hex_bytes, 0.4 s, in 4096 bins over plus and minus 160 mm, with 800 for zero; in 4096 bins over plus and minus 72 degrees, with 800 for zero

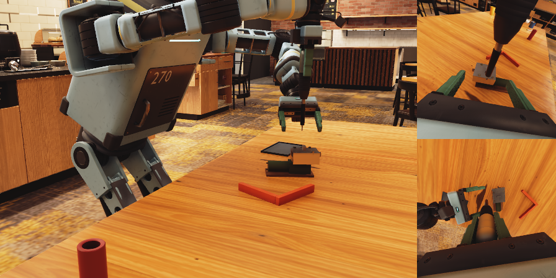R 268 91 1155, -2 100 0, 4 0 -100, 32. L 268 250 1167, -5 46 -89, -100 0 6, 92. Base. Camera 369, 0 24 97, 100 1 0

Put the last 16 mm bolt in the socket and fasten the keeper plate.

7E5859826800800800FFF66E7FF9777F47F18062BD800800800
